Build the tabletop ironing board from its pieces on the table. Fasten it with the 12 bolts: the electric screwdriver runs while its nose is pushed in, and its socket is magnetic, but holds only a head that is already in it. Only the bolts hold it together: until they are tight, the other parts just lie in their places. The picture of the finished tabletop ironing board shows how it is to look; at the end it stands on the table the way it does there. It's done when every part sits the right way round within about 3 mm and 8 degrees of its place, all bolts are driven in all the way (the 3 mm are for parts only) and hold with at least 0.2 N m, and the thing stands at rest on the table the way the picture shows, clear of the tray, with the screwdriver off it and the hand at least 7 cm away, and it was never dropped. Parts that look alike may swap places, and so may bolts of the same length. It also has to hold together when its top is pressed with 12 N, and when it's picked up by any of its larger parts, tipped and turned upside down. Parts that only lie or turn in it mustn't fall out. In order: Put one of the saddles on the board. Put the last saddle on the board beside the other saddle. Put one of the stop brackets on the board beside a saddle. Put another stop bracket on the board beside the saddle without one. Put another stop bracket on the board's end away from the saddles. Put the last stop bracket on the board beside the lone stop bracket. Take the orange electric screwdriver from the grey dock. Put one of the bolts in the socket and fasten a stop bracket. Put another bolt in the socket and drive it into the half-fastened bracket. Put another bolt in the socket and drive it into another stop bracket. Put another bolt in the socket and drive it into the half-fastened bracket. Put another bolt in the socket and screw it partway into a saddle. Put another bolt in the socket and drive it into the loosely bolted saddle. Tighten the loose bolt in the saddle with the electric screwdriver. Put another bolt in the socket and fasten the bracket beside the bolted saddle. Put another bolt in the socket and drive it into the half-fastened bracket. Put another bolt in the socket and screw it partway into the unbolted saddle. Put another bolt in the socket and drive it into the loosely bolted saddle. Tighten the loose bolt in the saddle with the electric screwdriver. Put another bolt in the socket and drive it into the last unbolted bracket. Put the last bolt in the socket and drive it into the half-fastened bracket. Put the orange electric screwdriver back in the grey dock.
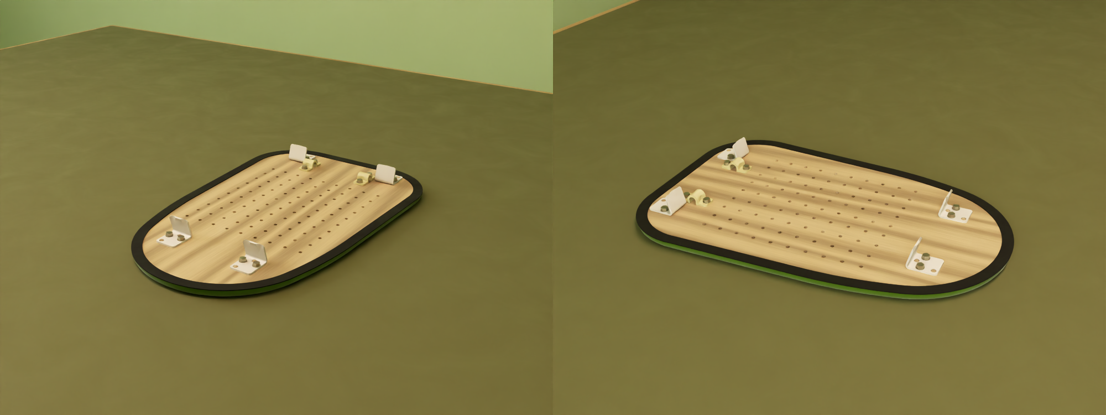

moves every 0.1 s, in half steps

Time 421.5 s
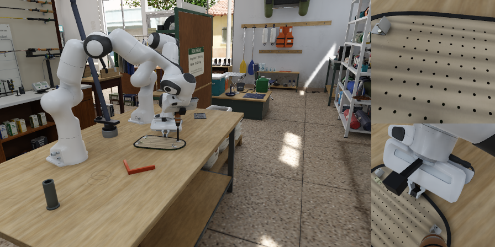C518 R487606606475581553592502540033e398505556 L465648621492570429401500511000e465506688

R502502499
R502504499
R500506500
R500504500
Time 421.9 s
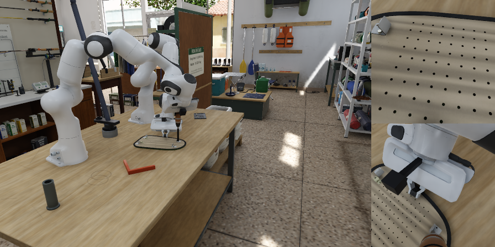C518 R487607606475581553592502540033e399505556 L465648621492570429401500511000e465506688

R500506500
R500508500
hold
R498506501
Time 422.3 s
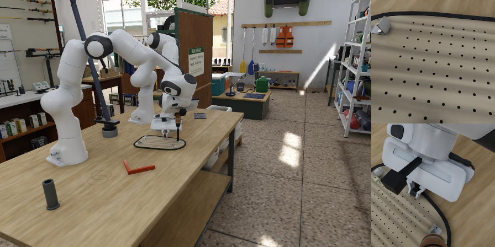C518 R487607606474581553592503540033e399505556 L465648621492570429401500511000e465506688

R497506499
hold
R499508498
R502508499
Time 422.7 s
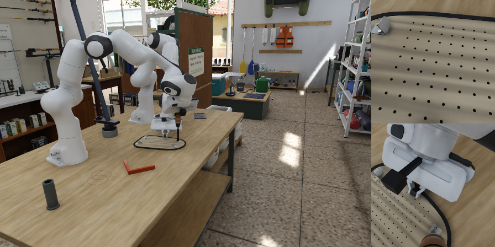C518 R487607606475581553591502540033e399505556 L465648621492570429401500511000e465506688

hold
R501506502
R498508501
hold
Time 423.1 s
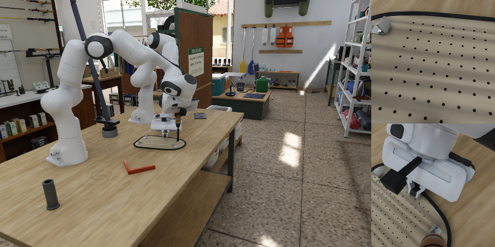C518 R487608606474581553591503540033e399505556 L465648621492570429401500511000e465506688

hold
hold
hold
hold
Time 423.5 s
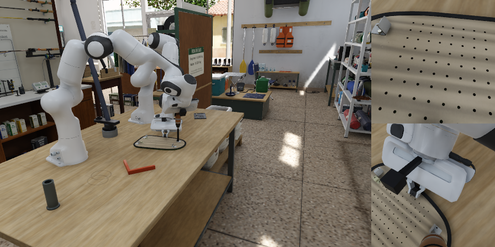C518 R487608606474581553591503540033e399505556 L465648621492570429401500511000e465506688

hold
hold
R500508500
hold
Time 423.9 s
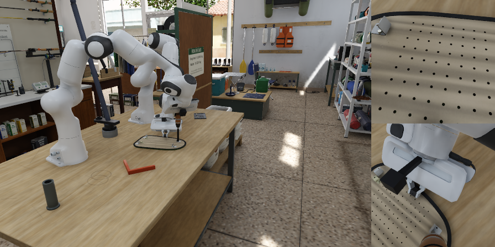C518 R487608606474581553591503540033e399505556 L465648621492570429401500511000e465506688

R499508498
hold
hold
hold
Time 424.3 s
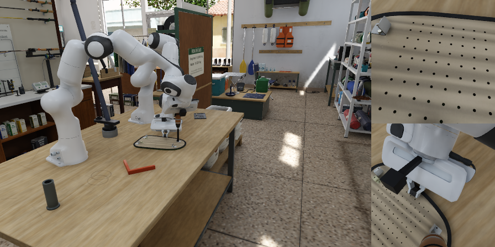C518 R487608606474581553591502540033e399505556 L465648621492570429401500511000e465506688

hold
R500508500
hold
hold
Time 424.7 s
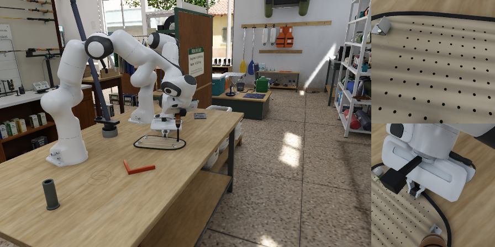C518 R487608606474581553591503540033e400506556 L465648621492570429401500511000e465506688

hold
R498508501
hold
hold
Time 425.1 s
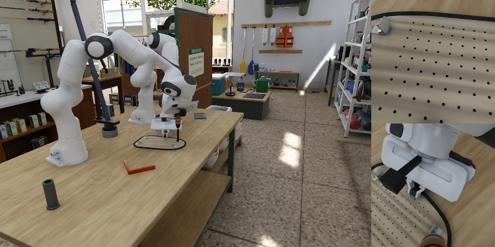C518 R487608606475581553591502540033e399506556 L465648621492570429401500511000e465506688

hold
hold
hold
hold
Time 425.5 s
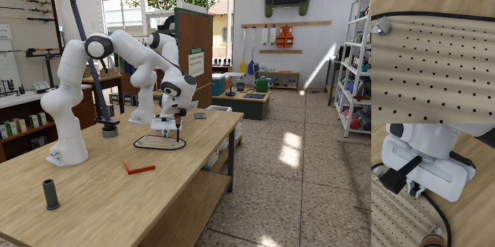C518 R487608606475581553591502540033e399506556 L465648621492570429401500511000e465506688

hold
hold
hold
hold
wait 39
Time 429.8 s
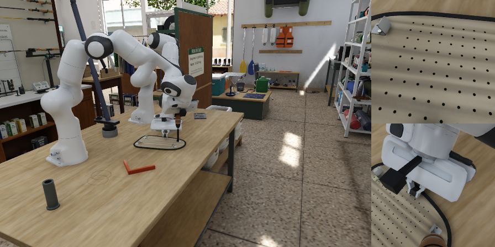C518 R487608606475581553591502540033e399506556 L465648621492570429401500511000e465506688

hold
R500502500
R500494500
R500486500
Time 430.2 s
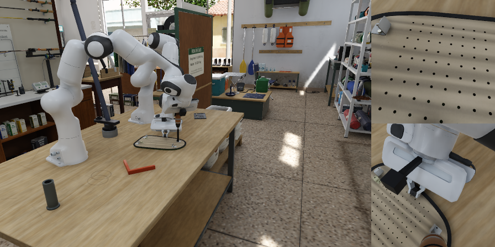C518 R487608606475581553591502540033e399505556 L465648621492570429401500511000e465506688

R500476500
R502460499
R504452495
R506454490 L499502503
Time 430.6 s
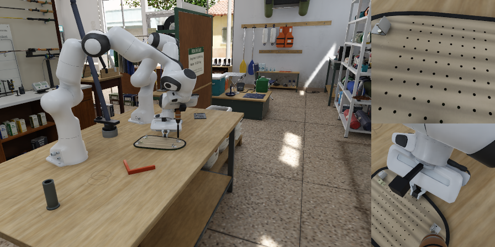C518 R487600606475581553592502540033e396503556 L465648621492570429401500511000e465506688

R507462484 L500490504
R505478485 L501468513
R504490491 L505446532
L518444554503500498511
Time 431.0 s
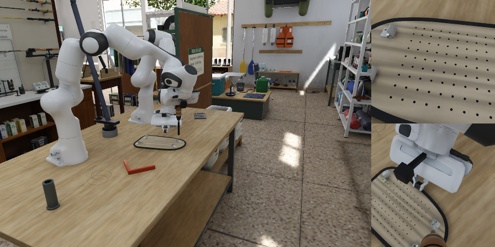C518 R488596603475581553592502540033e395502555 L466640626492570429401500511000e459500692

L536456574509502499500
L549470585513502499500
L558482591517502497500
L559488593519504496500
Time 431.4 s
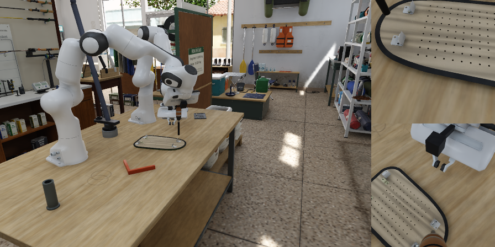C518 R488596603475581553592502540033e395502555 L475634642491576435401499512011e446492701

L560490595519504496500
L558492596519502496500
L557492599520502498500
L555492600520502498500
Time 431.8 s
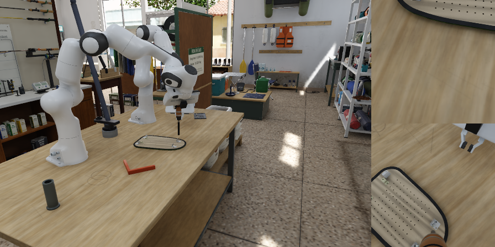C518 R488596603475581553592502540033e395502555 L489632665491585448401499515011e442490707

L556492601520502495500
L555496602520502495500
L553498603520502495500
L548502604520502495500
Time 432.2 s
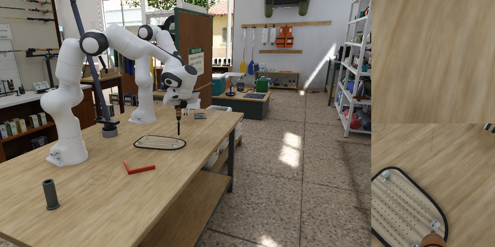C518 R488596603475581553592502540033e395502555 L500631687492592461402499517011e441489712

L547502605520502495500
L543504607520502495500
L541506608520502495500
L539508607520502495500
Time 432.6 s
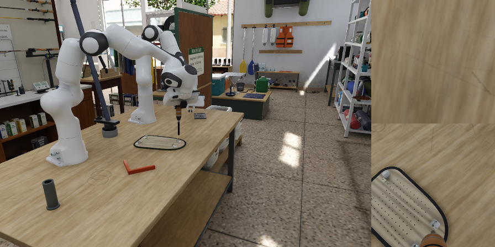C518 R488596603475581553592502540033e395502555 L509632710494596474402499519011e445490717

L537510608519502493500
L535510609519502493500
L532510611519502496500
L529510610519502496500
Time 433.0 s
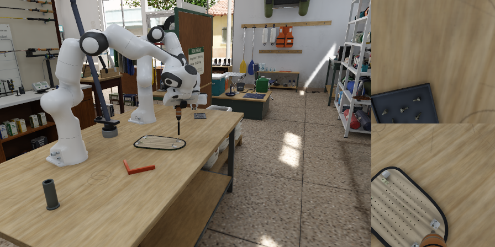C518 R488596603475581553592502540033e395502555 L516634733497599487402499521011e450492723

L526514610518502494500
L525518603516502495500
L521522592514502496500e536520535
L515530570511502496500
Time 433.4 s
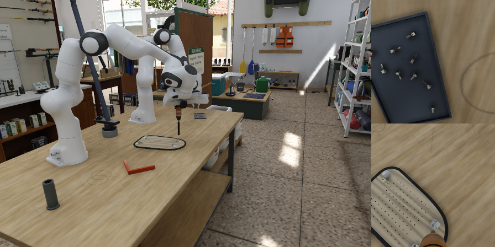C518 R488596603475581553592502540033e395502555 L520638754499600498403499523011e457495729

L509540543507500496500
L506544522
L503540510
L502528503502500499500
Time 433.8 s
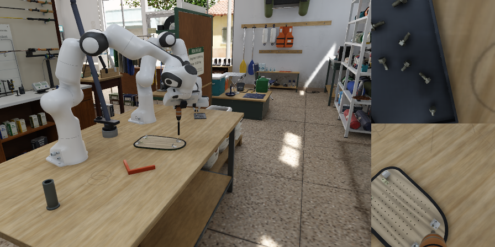C518 R488596603475581553592502540033e395502555 L521646758500600499403500523011e466500734

hold
hold
hold
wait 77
L499504498
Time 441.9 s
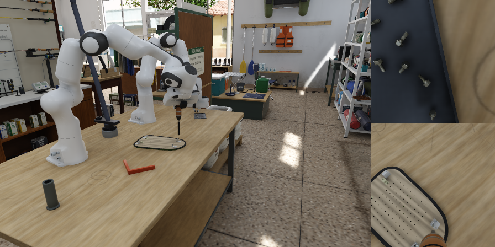C518 R488596603475581553592502540033e395502555 L521647758500600500403500523011e467501734

L499512498500498500500
L499516498
L499512498
L502508499
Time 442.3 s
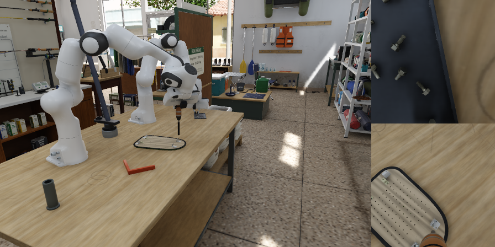C518 R488596603475581553592502540033e395502555 L521649758500600500402500522011e469503735

hold
L500504500
L500504500
hold
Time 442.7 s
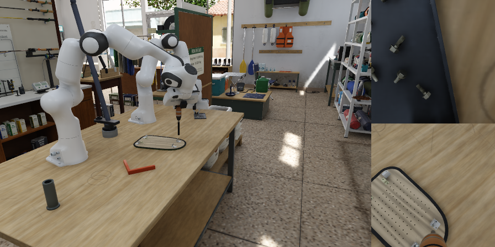C518 R488596603475581553592502540033e395502555 L521650757500600500402500522011e470504735

hold
L501500502
hold
hold
L500500500500500500497
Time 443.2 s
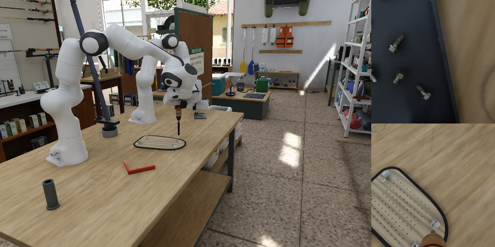C518 R488596603475581553592502540033e395502555 L521651758500600500402500522011e470504735

hold
hold
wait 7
L500498500
L500492496
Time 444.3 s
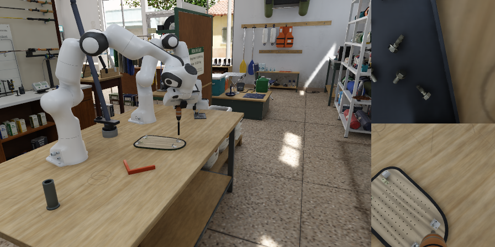C518 R488596603475581553592502540033e395502555 L521651758500600500402500522007e470504735

L499486491
L500490488
L501500486
L500508488
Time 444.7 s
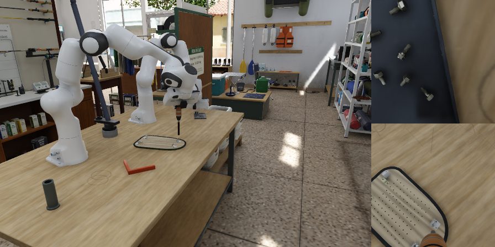C518 R488596603475581553592502540033e395502555 L522649755500600500402500522007e469502733

L499508494
L500506500
L500504500
L500504500
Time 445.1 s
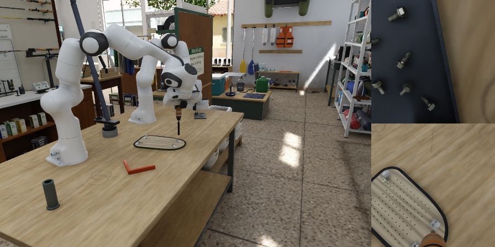C518 R488596603475581553592502540033e395502555 L522650755500600500402500522007e470503734

L500502500500500500505
hold
hold
hold
L500498500
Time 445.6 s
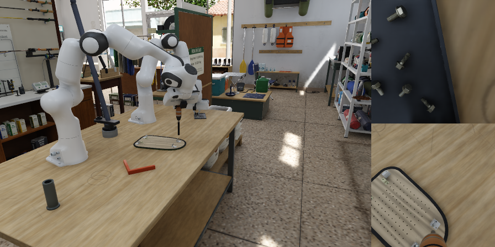C518 R488596603475581553592502540033e395502555 L522651755500600500402500522012e470504734

L500490500
L501482502
L502482508
L504488514
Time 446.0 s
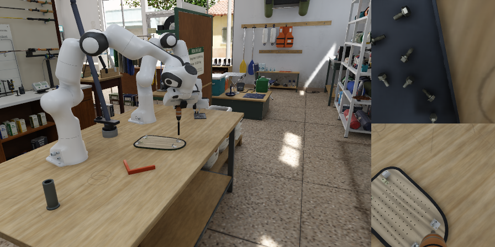C518 R488596603475581553592502540033e395502555 L522648755500600500402500522012e468502733

L503494512
hold
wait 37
L500500500500500500497
L500504500500500500509
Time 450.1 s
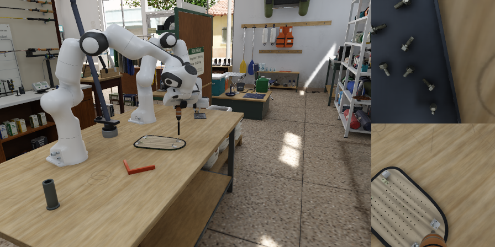C518 R488596603475581553592502540033e395502555 L522647757500600500402500522012e468501733

L500512500
L500516500
L500512500500500500497
L500506500
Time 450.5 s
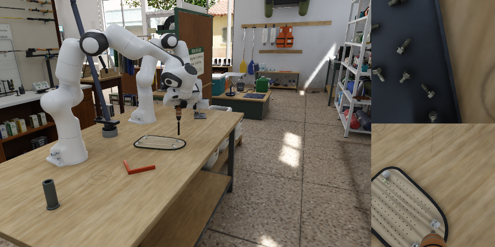C518 R488596603475581553592502540033e395502555 L522649757500600500402500522011e470503734

L500506500
L500506500500500500503
L500504500
L500502500
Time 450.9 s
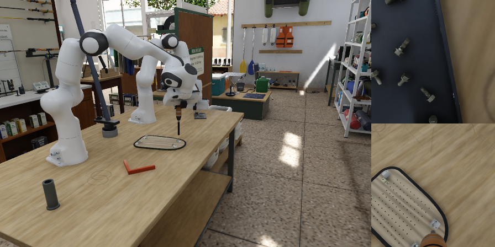C518 R488596603475581553592502540033e395502555 L522651757500600500402500522007e471504735

hold
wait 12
L500500500500500500497
hold
hold
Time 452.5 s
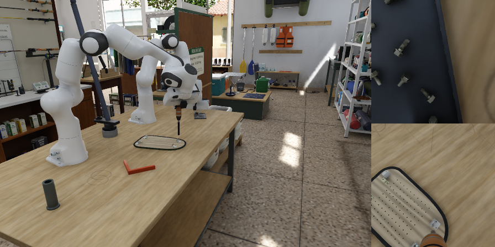C518 R488596603475581553592502540033e395502555 L522651757500600500402500522007e471504735

hold
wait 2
L500502500
hold
L500504500
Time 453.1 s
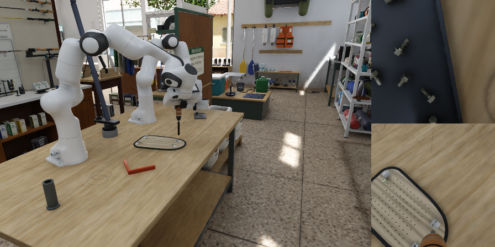C518 R488596603475581553592502540033e395502555 L522651757500600500402500522002e471504735

hold
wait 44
R500494500 L499500498
R500476500 L499480498
R497454502 L499456494
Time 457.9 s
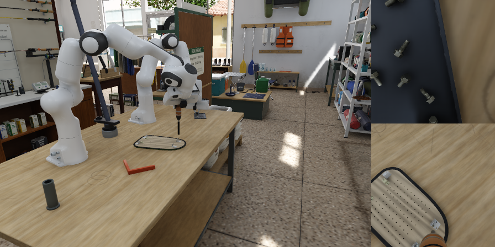C518 R488594603475581553592502540033e394502555 L522650757500600500402500522002e470503734

R487432505 L494436473494502501500
R474420511 L484436445484504505500
R464414514501502497500 L479446420476508507500
R461418516 L473460402473510509500
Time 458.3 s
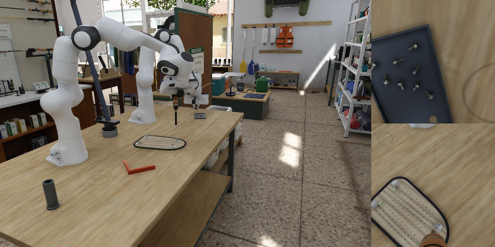C518 R483578605476581553592501539033e384496557 L519637746498599490403500525002e456495729

R464430514499500498500 L472466396471510510500
R472444512 L471468394469510511500
R480458509500500500500 L470470392468510512500
R487470505 L470470392468510512500
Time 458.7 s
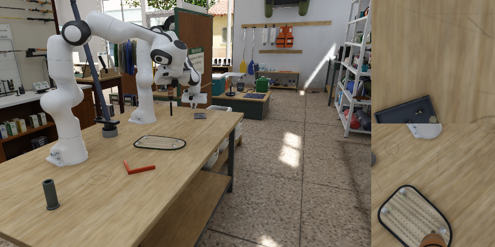C518 R477566608477582553592501539033e375492559 L513630724490595470405500532002e447491723

R494484501 L473472393469510511500
L473474393470512513500
L470476392470512515500
L472476391469510514500
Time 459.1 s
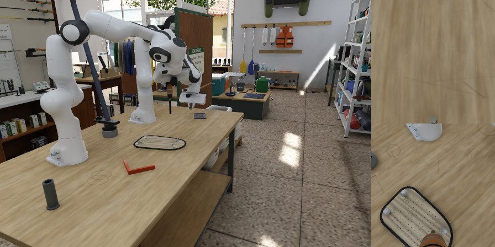C518 R476564608477582553592501539033e374491559 L507625701479585452408499540002e443489719

L472476391469510514500
L470476392470510515500
L470480392470510515500
L470482392470510515500
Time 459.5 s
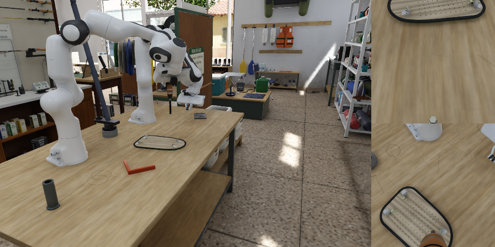C518 R476564608477582553592501539033e374491559 L502620681469573439411499545002e444490716

L470482392471510517500
L468482393471510517500
L467484392471510517500
L467486392472510519500e552520493
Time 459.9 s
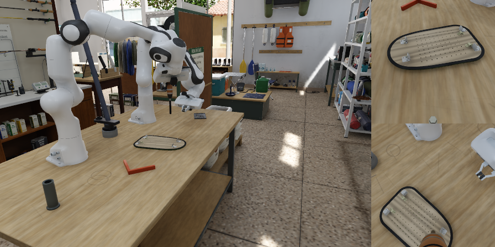C518 R476564608477582553592501539033e374491559 L495616656455553428415500553002e451492713

L469488391472510519500
L471488394472510519500
L469490398473510520500
L468492401474508519500
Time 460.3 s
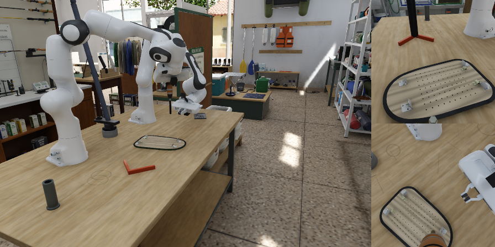C518 R476564608477582553592501539033e374491559 L488614633443531424420499560002e463498711

L468494408479506516500
L468496417484506512500
L469498430489502509500
L467498443494500506500
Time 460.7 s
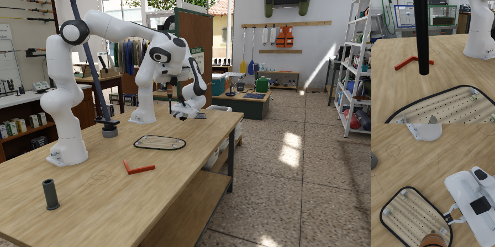C518 R476564608477582553592501539033e374491559 L482613617437517424423499564002e472505706

L473500458497500502500
L480500470
L489500485
hold
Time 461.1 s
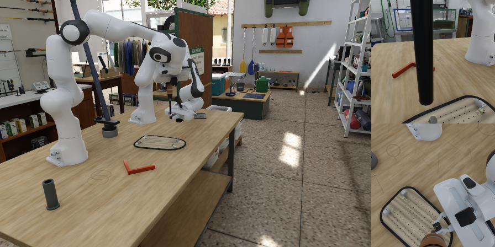C518 R476564608477582553592501539033e374491559 L476613609436514424423500564002e473506704

hold
hold
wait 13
R500502504
R501506509
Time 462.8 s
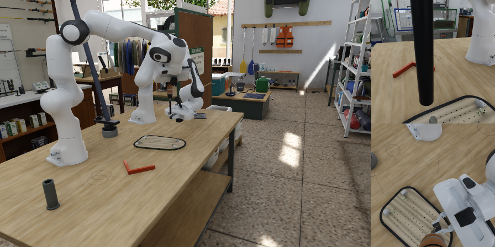C518 R476564608477582553592501539033e374491559 L477613609437515424423500564002e473506704

R500510512
R501510509
R500508504
R500506500
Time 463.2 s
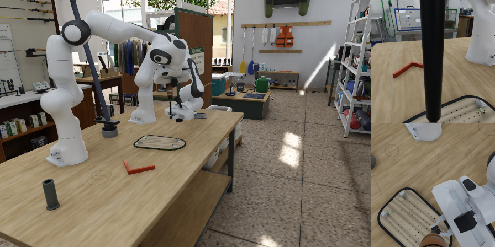C518 R476566610477582553592501539033e375492559 L477613609437515424423500564002e473506704

R502504499
R502504499
R500506500
R499506498
